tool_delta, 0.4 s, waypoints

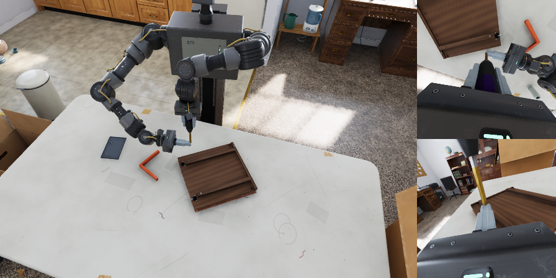R -88 1038 851, 99 6 -11, -11 0 -99, 0. L -78 894 847, 0 100 1, -99 0 11, 33. Base. Camera 1166, 1 76 65, 100 -1 0

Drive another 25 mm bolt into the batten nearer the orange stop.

R500500500500500500514 L500500499500501500467 B500500500
